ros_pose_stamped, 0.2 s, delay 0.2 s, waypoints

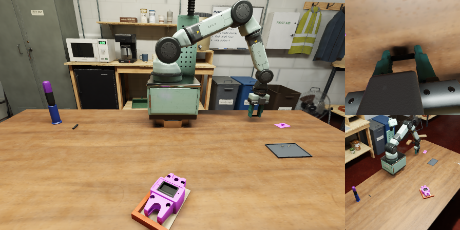R 10 474 805, -1 0 -100, 1 -100 0, 43. Camera 876 -56 1187, -91 6 -41, 5 100 3
pose: {position: {x: 0.0103, y: 0.4744, z: 0.8046}, orientation: {x: -1.000, y: -0.005, z: 0.003, w: 0.001}}
gripper: {position: 0.0427}

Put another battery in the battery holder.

pose: {position: {x: 0.0781, y: 0.4081, z: 0.8282}, orientation: {x: -1.000, y: -0.010, z: 0.006, w: 0.000}}
gripper: {position: 0.0347}
